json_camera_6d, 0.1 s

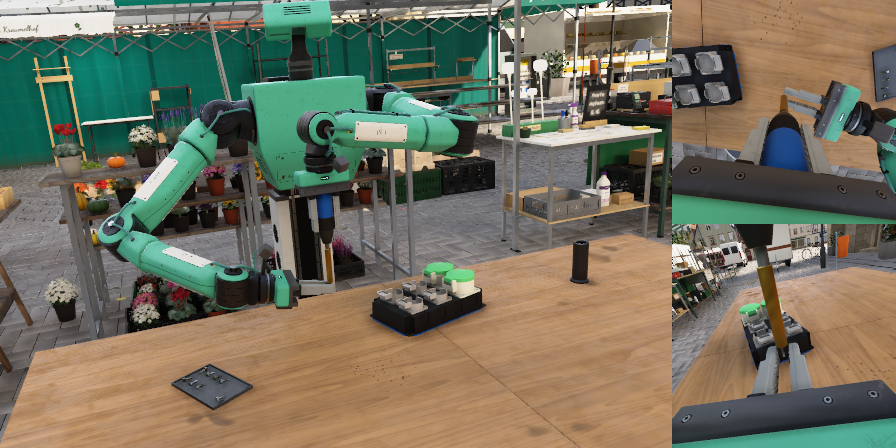R -21 142 1262, 97 2 25, 24 24 -94, 13. L -23 1 1225, 8 96 27, -94 16 -29, 36. Base. Camera 600, -7 -96 -27
{"right": {"position": [-0.021, 0.142, 1.262], "rotation": [0.075, -0.971, -0.228, 0.238, 0.240, -0.941], "gripper": 0.013}, "left": {"position": [-0.023, 0.001, 1.225], "rotation": [0.323, 0.228, -0.919, -0.943, 0.157, -0.293], "gripper": 0.036}, "base": [0.000, 0.000, 0.000]}

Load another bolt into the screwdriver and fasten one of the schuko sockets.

{"right": {"position": [-0.028, 0.142, 1.262], "rotation": [0.075, -0.971, -0.229, 0.238, 0.240, -0.941], "gripper": 0.013}, "left": {"position": [-0.024, -0.006, 1.224], "rotation": [0.323, 0.227, -0.919, -0.943, 0.156, -0.293], "gripper": 0.000}, "base": [0.000, 0.000, 0.000]}
